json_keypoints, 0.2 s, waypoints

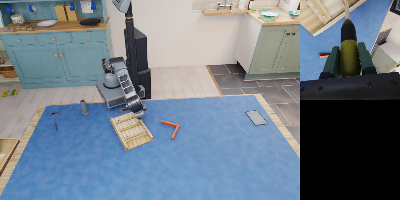R 61 537 204, -35 -41 -84, -14 -87 48, 32. Base. Camera 454 1475 1085, -35 -71 -61, -89 46 -3
{"arm": {"points": [103.4, 586.1, 305.5, 64.8, 559.8, 191.9, 57.6, 514.3, 216.9]}, "base": [0.0, 0.0, 0.000]}

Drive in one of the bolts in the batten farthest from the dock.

{"arm": {"points": [98.1, 580.1, 335.0, 58.9, 546.1, 226.4, 56.8, 528.0, 234.6]}}
